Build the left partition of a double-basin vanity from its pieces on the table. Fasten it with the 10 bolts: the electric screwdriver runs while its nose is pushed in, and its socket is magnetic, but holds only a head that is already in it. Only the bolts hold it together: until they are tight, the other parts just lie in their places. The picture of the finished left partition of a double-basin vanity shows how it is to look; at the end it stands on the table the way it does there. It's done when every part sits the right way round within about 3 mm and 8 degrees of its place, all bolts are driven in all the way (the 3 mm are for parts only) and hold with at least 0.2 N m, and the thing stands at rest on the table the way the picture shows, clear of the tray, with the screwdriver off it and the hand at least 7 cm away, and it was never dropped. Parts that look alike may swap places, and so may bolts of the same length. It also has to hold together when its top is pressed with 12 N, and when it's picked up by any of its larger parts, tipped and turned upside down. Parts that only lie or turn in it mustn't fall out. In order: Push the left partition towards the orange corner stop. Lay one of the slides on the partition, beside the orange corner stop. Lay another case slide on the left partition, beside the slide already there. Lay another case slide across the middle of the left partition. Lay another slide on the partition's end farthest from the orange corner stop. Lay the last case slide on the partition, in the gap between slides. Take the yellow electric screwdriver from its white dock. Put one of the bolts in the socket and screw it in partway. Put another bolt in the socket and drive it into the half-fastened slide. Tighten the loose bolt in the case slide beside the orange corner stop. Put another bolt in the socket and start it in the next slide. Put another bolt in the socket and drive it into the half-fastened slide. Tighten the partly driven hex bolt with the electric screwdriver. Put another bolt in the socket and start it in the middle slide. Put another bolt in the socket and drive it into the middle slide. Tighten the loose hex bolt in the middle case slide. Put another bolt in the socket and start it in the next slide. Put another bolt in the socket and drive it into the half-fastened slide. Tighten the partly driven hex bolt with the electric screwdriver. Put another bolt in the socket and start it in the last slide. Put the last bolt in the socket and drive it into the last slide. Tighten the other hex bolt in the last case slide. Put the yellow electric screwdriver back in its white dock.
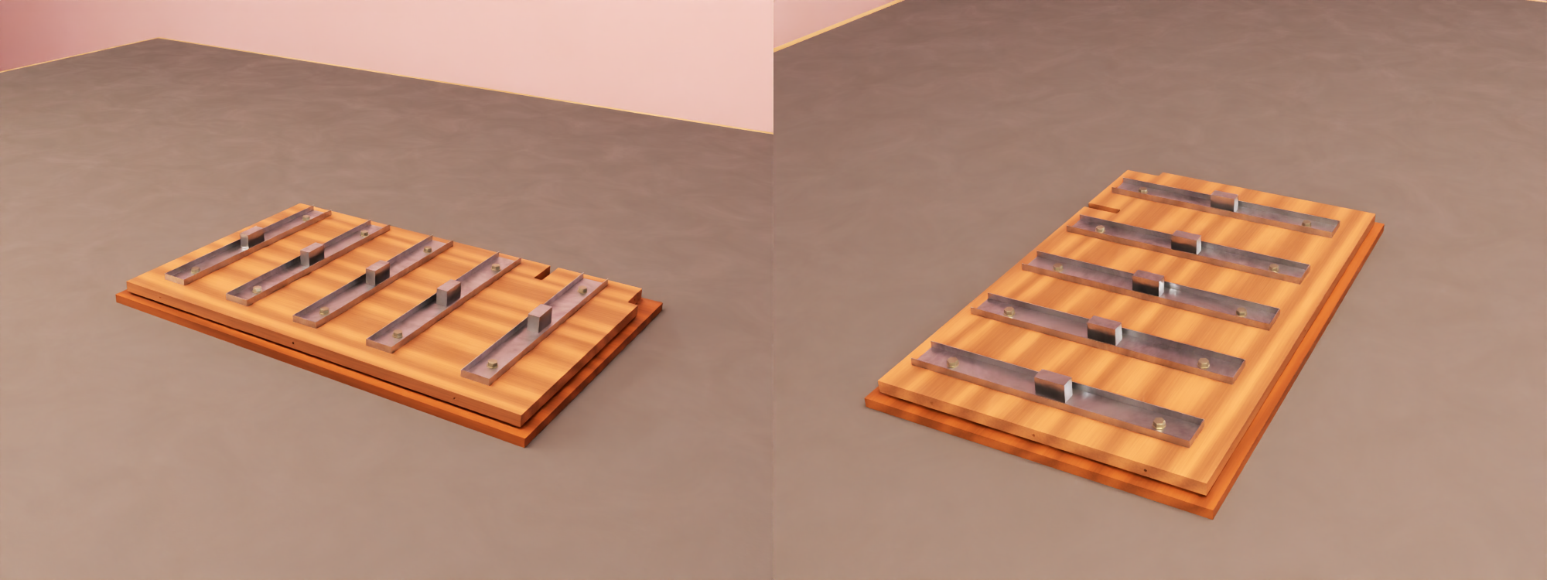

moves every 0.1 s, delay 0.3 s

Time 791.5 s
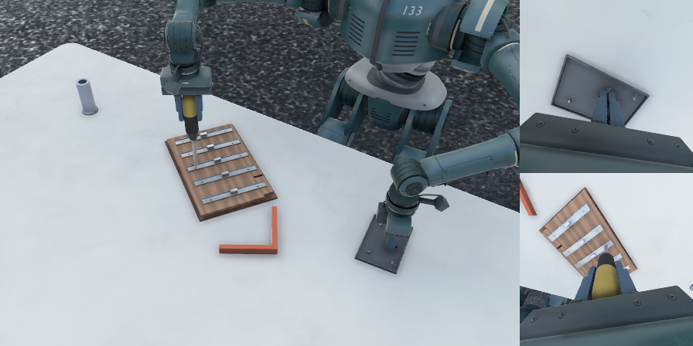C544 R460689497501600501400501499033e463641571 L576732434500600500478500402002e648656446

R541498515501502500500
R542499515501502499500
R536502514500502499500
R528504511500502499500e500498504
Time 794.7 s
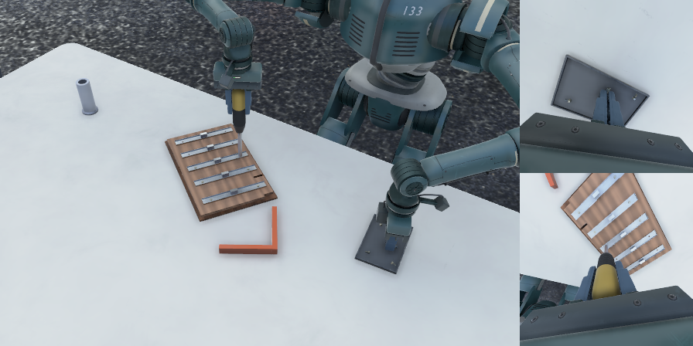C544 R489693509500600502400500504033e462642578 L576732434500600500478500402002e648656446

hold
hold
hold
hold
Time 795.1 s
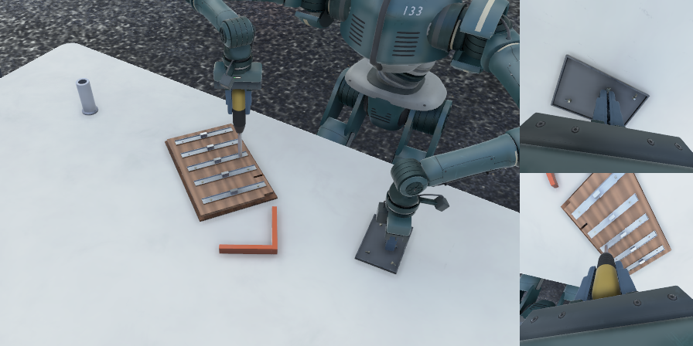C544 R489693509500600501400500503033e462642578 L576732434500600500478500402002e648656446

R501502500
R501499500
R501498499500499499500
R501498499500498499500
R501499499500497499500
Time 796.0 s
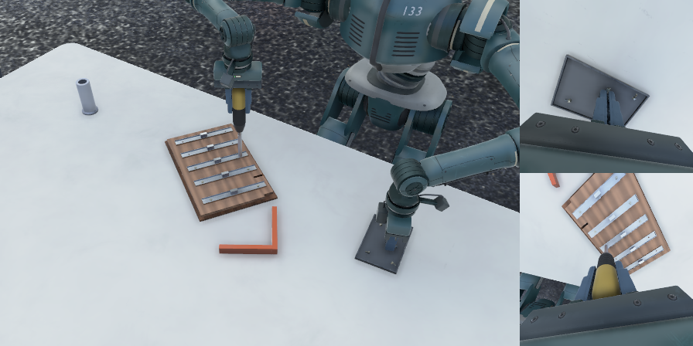C544 R489692508500600502400500501033e462642577 L576732434500600500478500402002e648656446

R501495499
hold
hold
hold
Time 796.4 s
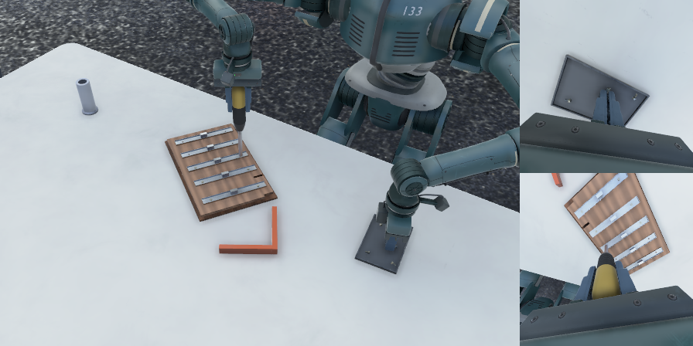C544 R489691508501600501400501499033e462642578 L576732434500600500478500402002e648656446

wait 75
R500498500 L500500500
R500496500 L500496500
R500493500 L500490500501501500500
R501488499 L498481502502506502500
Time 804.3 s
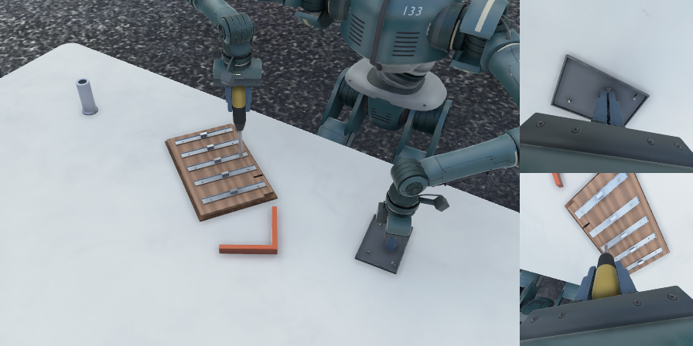C544 R489691508501600501400501499033e462641578 L576732434500600500478500402002e648656446

R503483498 L495477506503514503500
R509481495 L490479511506525505500
R515482491 L486484514508533508500
R519485488 L483488515508537511500
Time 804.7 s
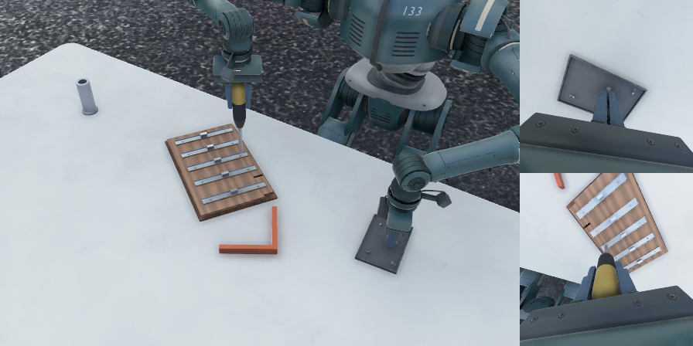C544 R489687508501600501400501499033e462641578 L576727434499600502472501404002e649655446

R521487487500501500500 L484490515508539513500
R522489486 L484491516507539514500
R522491485500501500500 L484492516505538515500e496504500
R522492485 L483493516504537517500
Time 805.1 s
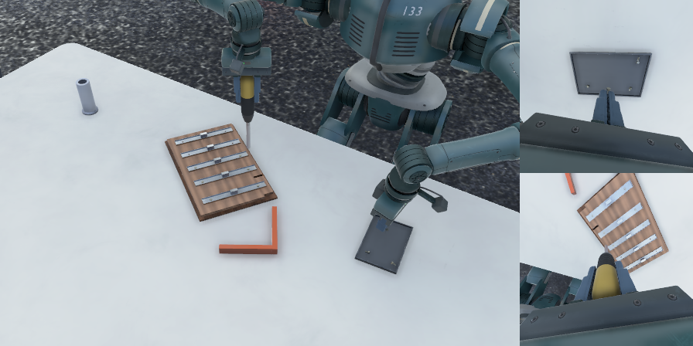C544 R495681504501600501400501499033e463638572 L570721440491599514431504428002e649654446

R523493486500501500500 L484493515504537519500
R523493486 L485495514503536520500
R522493485500501500500 L485495514502536522500
R522492485e511490479 L484495515501535523500
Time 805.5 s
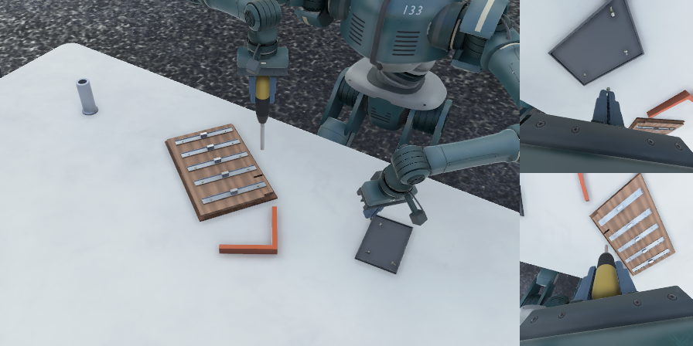C544 R504677498501600501400501501033e465634562 L564717446481594530404489474002e647656446

R522492486500501500500 L484495516500534524500
R522491486 L485495516499533526500
R523491486499501500500 L485496515498532527500
R523492485 L484498515497530529500
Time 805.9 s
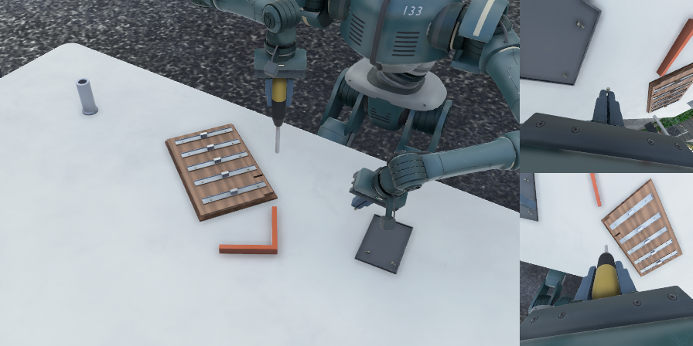C544 R514675492500600502400500502033e470632553 L557715452472585544411459522002e645661446

R521494486500501500500 L483498515497529530500
R518497487 L484499516496528531500
R514501490 L484500516495527531500
R508503494 L485501515494525532500
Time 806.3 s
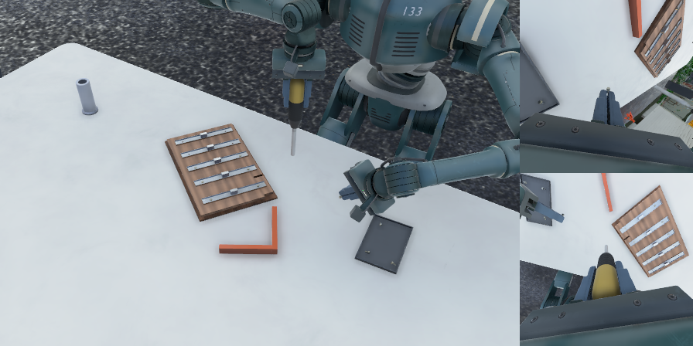C544 R523672486500600501400500503033e475629544 L551714458463574556452433556002e643668448

R503504498 L485501515494524534500
L485502515494522535500
L485503515493521535500
L485503515492519536500
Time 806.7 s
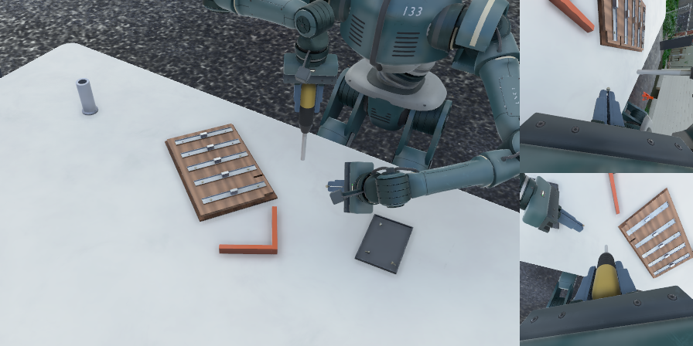C544 R528672483500600501400500504033e479628538 L544715464456560566508429570002e639676450

L486503515492517537500
L486503515492515537500
L485503516492513535500
L484502518493510529500e487514512
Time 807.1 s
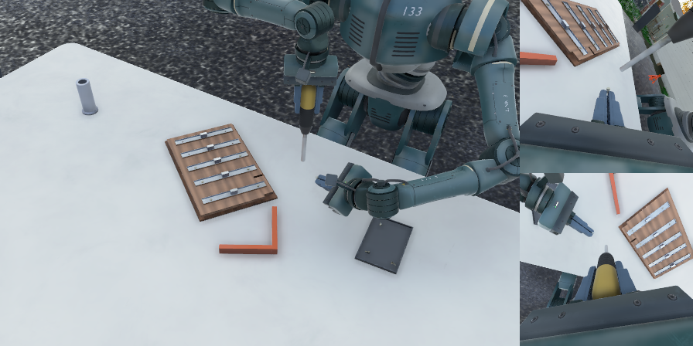C544 R528673483500600501400500504033e479628538 L538716470450544575560454566002e635686455

L486502519495506520500
R500500500 L489501515497503511500
L493501510
L496500504
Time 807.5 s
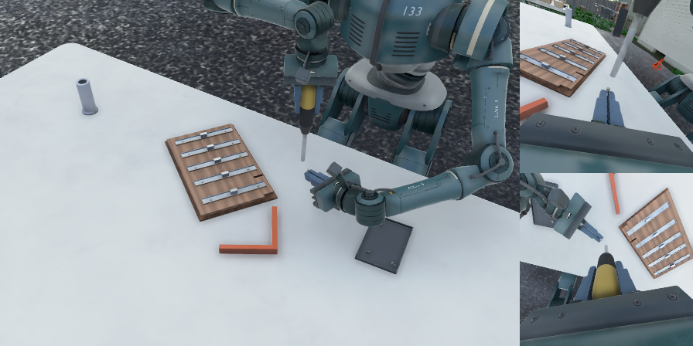C544 R528673483500600501400500504033e479628538 L531717477447529580582494556002e630694460

L499500502
hold
hold
hold
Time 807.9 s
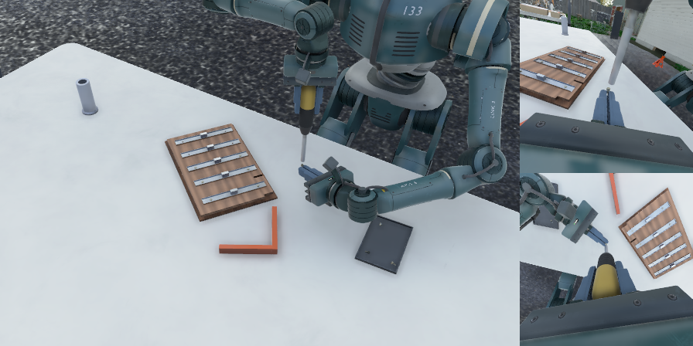C544 R528673483500600501400500504033e479628538 L528717481447527580583500555002e628696462

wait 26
R500499499
R500499498
R500501498
R500503498
R500504499
R500503500
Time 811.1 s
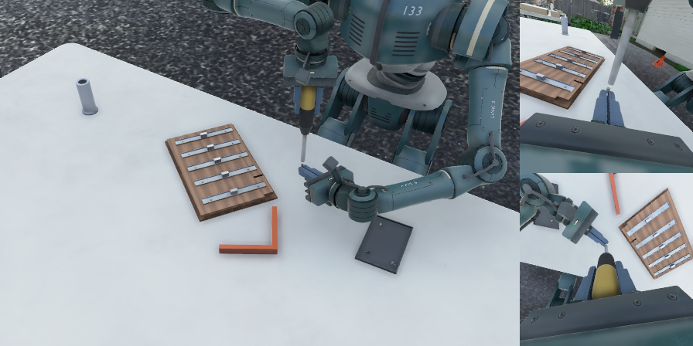C544 R528673482500600501400500504033e479628538 L528717481447527580583500555002e628696462

R500502501
R500502500500499500500
R500501500500492500500
R500500500500481500500
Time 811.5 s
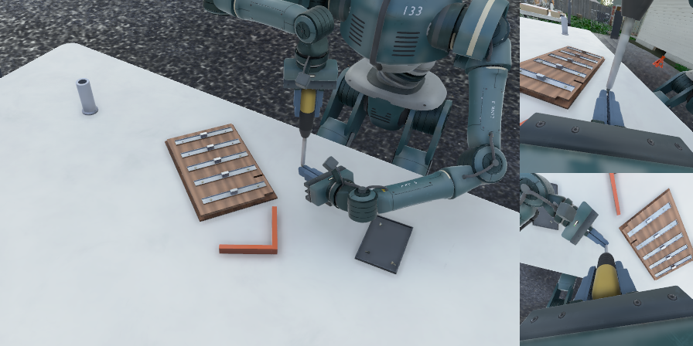C544 R528675482500600501400500504033e479629537 L528717481447527580583500555002e628696462

R500500500499465500500
R500500500499453500500
R500499500500446500500 L500499500
R500499499500444499500
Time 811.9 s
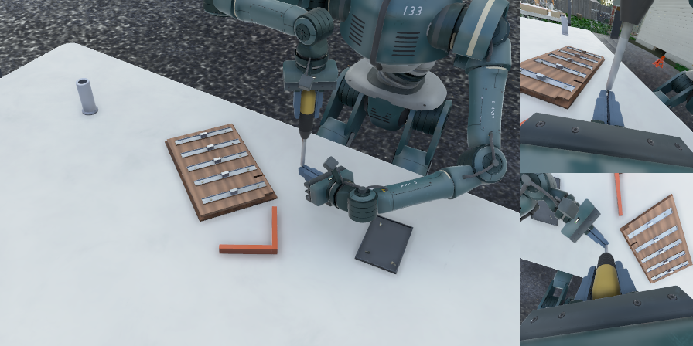C544 R528676482500600502400500491033e479630537 L528717481447527580583500555002e628696462

R500500499500444499500
R500500499500451500500
R500499500500486500500e500498501
R500499500500524499500
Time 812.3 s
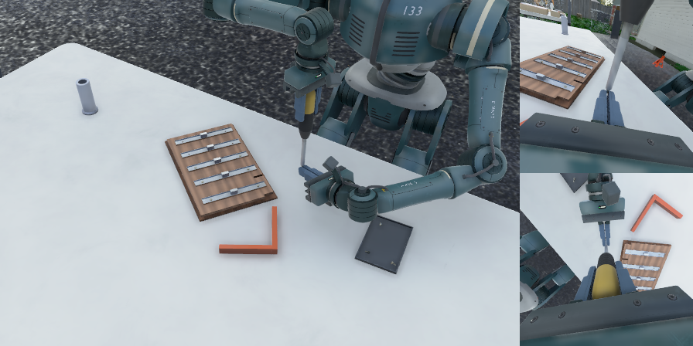C544 R528675481500600501432501427033e479633537 L528717481447527580583500555002e628696462

R500499501500545499500
R501499501500548500500
R501499501500548500500
R501499500500548500500
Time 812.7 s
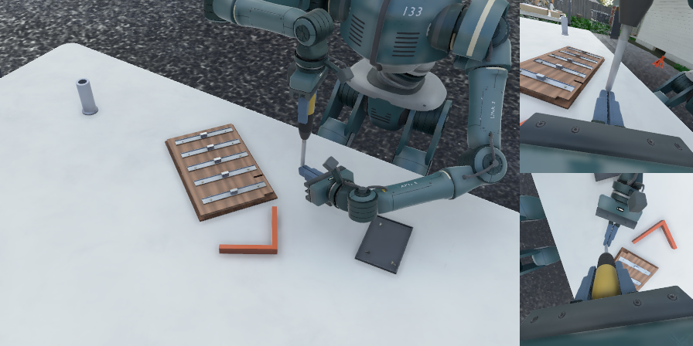C544 R527676481500600501451501413033e479633537 L528717481447527580583500555001e628696462

R500500500500547500500
R501500500500542500500
R500500500500526500500
R500499500500510500500
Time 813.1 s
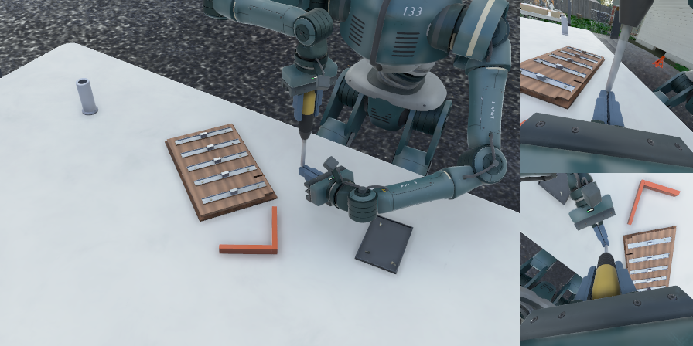C544 R528676482500600501406501465033e479631537 L528717481447527580583500555002e628696462

hold
hold
hold
hold
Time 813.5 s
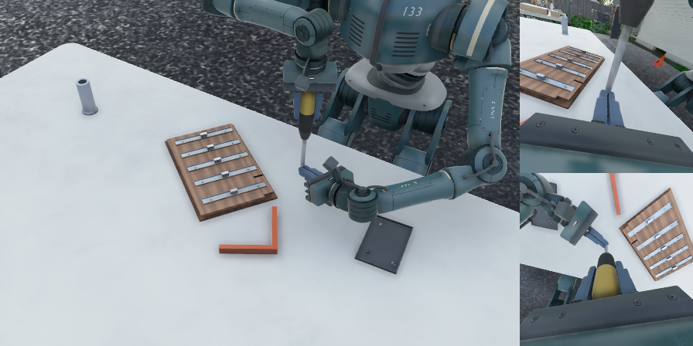C544 R528676482500600501400500504033e479630537 L528717481447527580583500555001e628696462

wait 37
L500500500500500500515
L500500500500500500511
hold
hold
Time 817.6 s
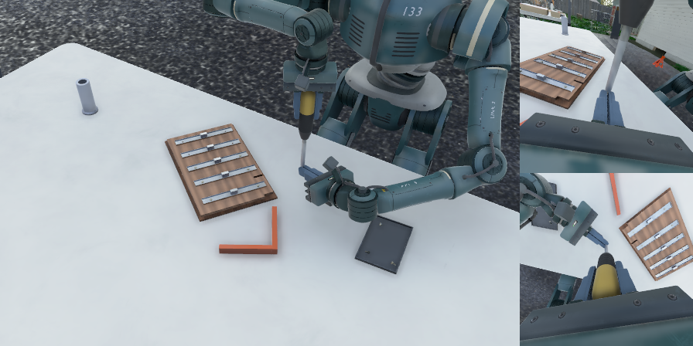C544 R528676482500600501400500504033e479630537 L528717481447527580583500555001e628696462

hold
R500498501 L502500498
R499495502 L505498494
R495495505 L510497487500499494500
R489497510 L515497482501496486500
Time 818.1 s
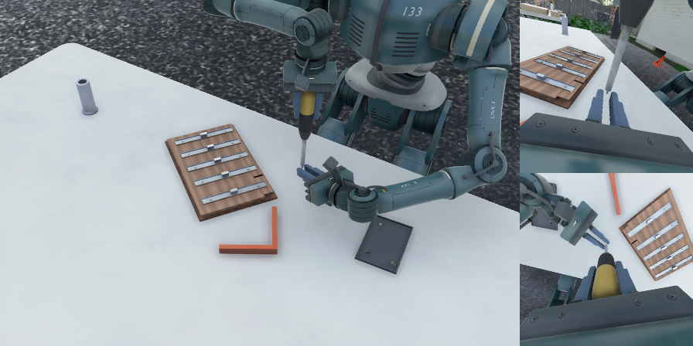C544 R528676482500600501400500504033e479630537 L528717481447527580583500555012e628696462

R483500516 L520500481501492476500
R478501521 L523503483502488467503
R476502522 L523504485502484462500
R476502521 L522505487502481460495
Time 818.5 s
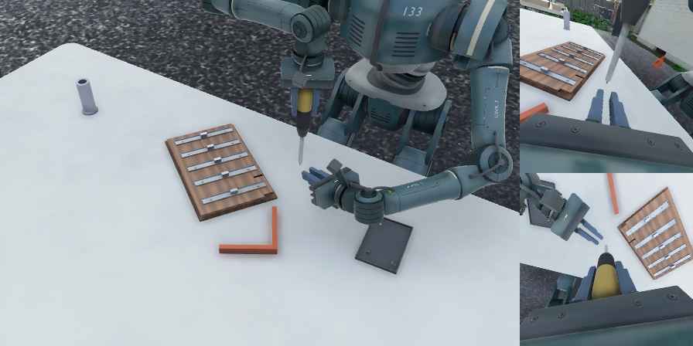C544 R526675484500600501400500504033e477630540 L532716476448531579582492557012e631693460

R477502521e486501528 L522505487501478461500
R477502522 L522506487500476463500
R476502522 L523505487499473464500
R475503521 L523505487498471465500
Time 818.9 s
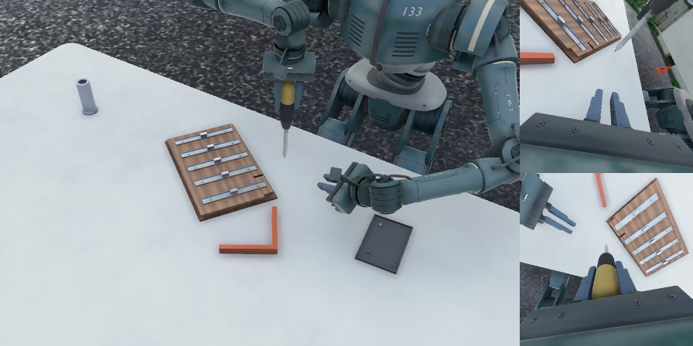C544 R516676492501600501400500504033e471632551 L542718470453555570553455571014e639683453

R476502521 L523504486497469468500
R477502521 L523504487496468470500
R477502522 L523503487494466472500
R476503523 L522502486493465473500
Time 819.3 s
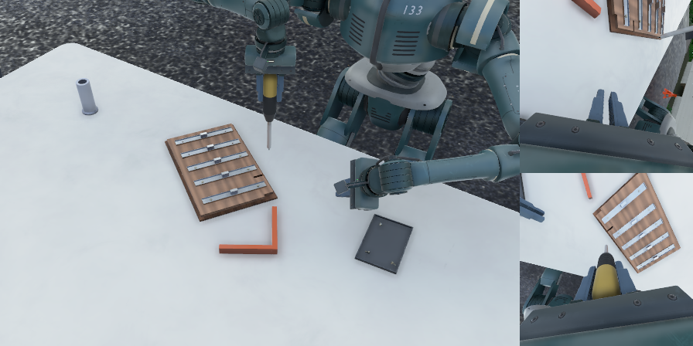C544 R506677501501600501400501504033e465634563 L552719464464577553495442581010e644673449

R476503523 L522503486492463476500
R476503522 L523503486490462478500
R477504521 L523504486488462481500
R477505521 L523504486487462483500
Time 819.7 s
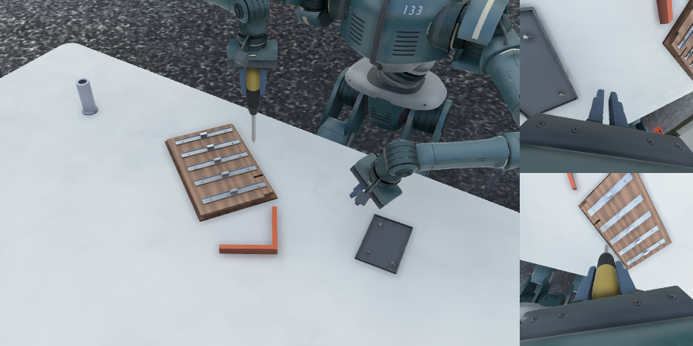C544 R496679511501600501400501504033e463637576 L561721459478592532438461568010e647665447

R482508518 L520509489489467488500
R488511513 L515515493491475492500
R494512506 L508518496494486495500
R497509502 L503515498
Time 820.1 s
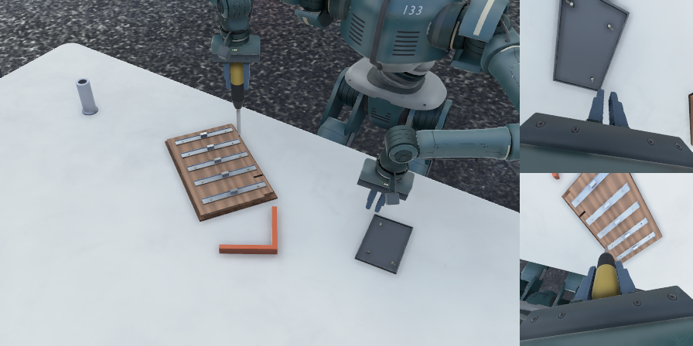C544 R486681520501600501400501504033e462640589 L570722454494599509404491527010e649660447

R499504500 L501509499
hold
hold
hold
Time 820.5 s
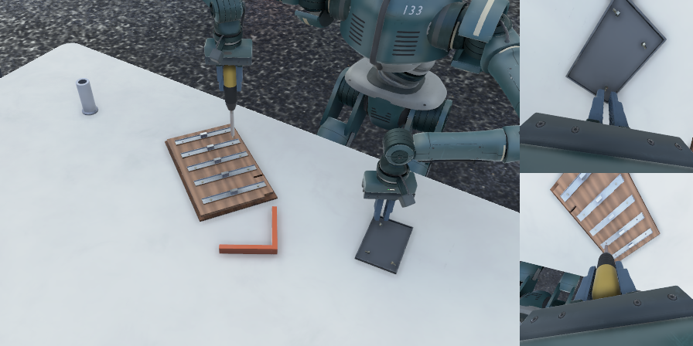C544 R483686523501600501400501504033e462642594 L574728452501600499400501504010e648662447

hold
hold
hold
hold
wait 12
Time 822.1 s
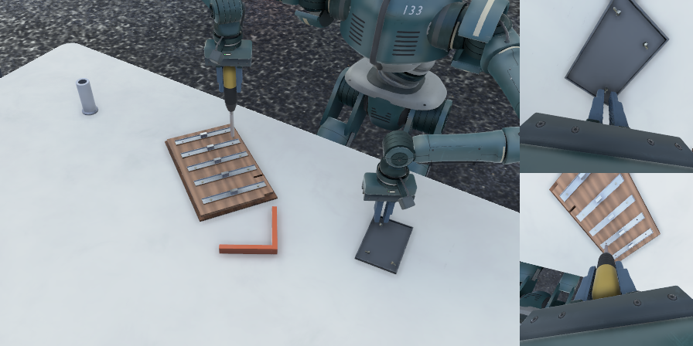C544 R483686523501600501400501504033e462642594 L575729452501600499400501504010e648662447

hold
hold
hold
hold
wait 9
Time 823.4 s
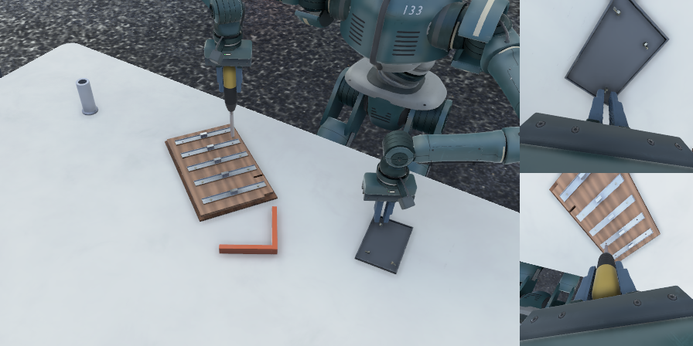C544 R483686523501600501400501504033e462642594 L575729452501600499400501504010e648662447

hold
hold
hold
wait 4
R500500500
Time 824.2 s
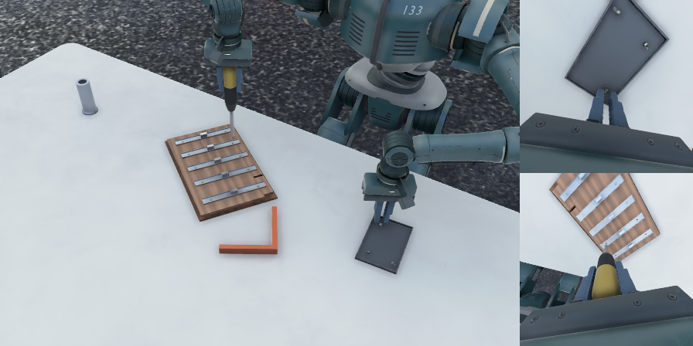C544 R483686523501600501400501504033e462642594 L575729452501600499400501504010e648662447

R500502499
R501504499
R501505498
R500505499
R499505499
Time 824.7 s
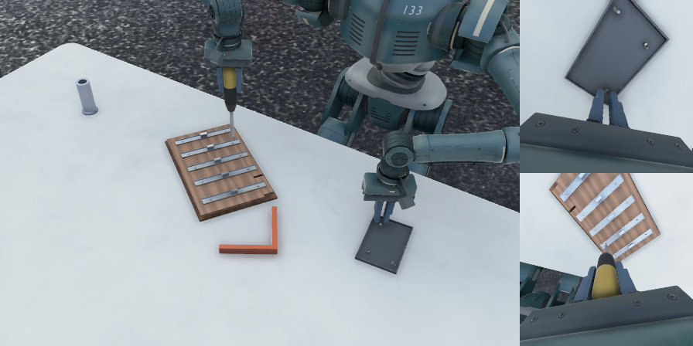C544 R483687523501600501400501504033e462642594 L575729452501600499400501504010e648662447

R500505500
R500504500
R500503500
R500502500
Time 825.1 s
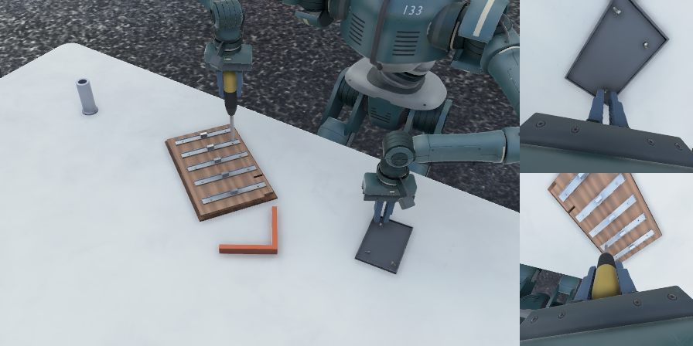C544 R483689522501600501400501504033e462643593 L575729452501600499400501504010e648662447

R501502500
R501501500
hold
hold
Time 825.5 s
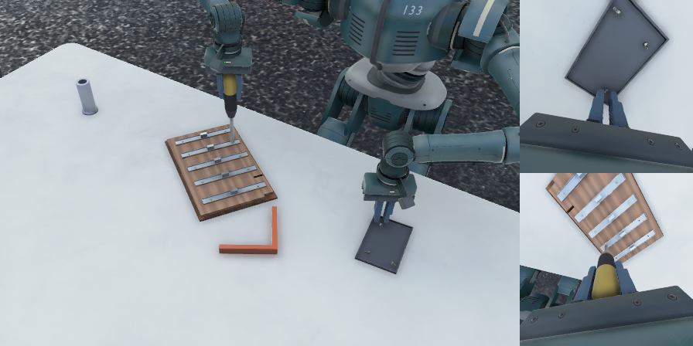C544 R483691522501600501400501504033e462643593 L575729452501600499400501504010e648662447

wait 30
R500501500 L500501499
R500503500 L501502498
R500504500 L501502498
R500505500
hold
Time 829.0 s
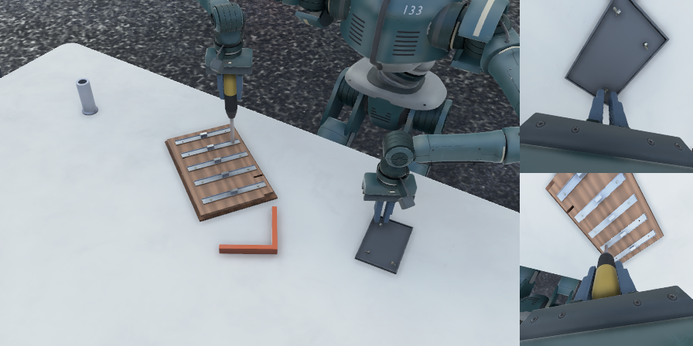C544 R483691522500600501400500504033e462643593 L575729451501600499400501504010e648662447

hold
hold
hold
L500501500
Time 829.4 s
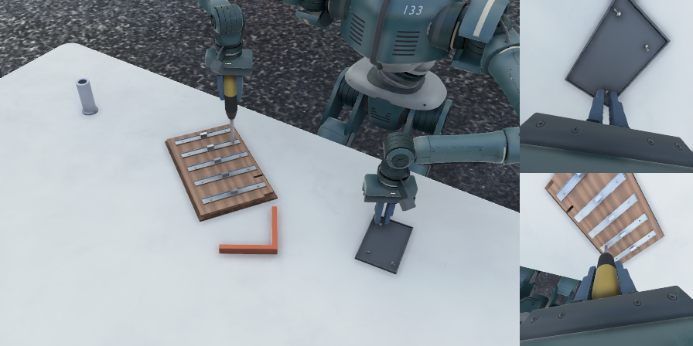C544 R483692522500600501400500504033e462644593 L575729451501600499400501504010e649662447

L500502499
L500504499
L500505500
L499505500
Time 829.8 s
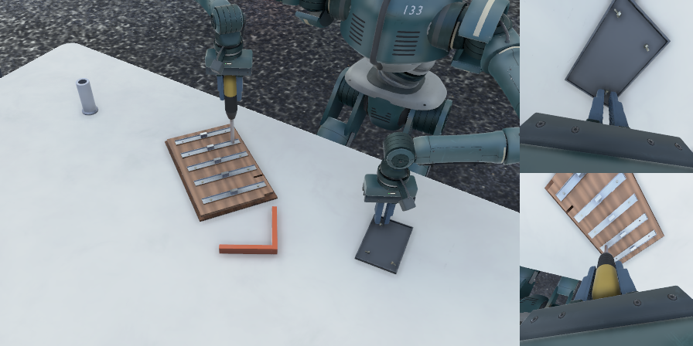C544 R483692522500600501400500504033e462644593 L575730451501600499400501504010e649662447

L499504500
L500503500
L500502500
L500501500
